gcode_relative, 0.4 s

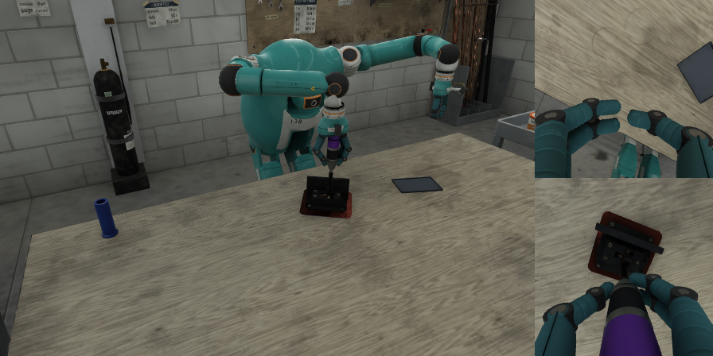R 554 -143 174, -6 3 -100, 21 98 2, 20, tips 0 -19 145, 12 14 146, -12 20 145. L 436 405 183, 0 0 -100, 49 -87 0, 7, tips 0 13 130, 12 -11 131, -12 -12 131. Base. Camera 1411 -722 664, -81 35 -47, 41 91 -3

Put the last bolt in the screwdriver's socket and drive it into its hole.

T1 G91 G1 X-2.2 Y1.4 Z-0.2 A0.0 B0.0 C0.0 S4.6
T2 G91 G1 X0.0 Y0.0 Z0.0 A0.0 B0.0 C0.0 S7.2
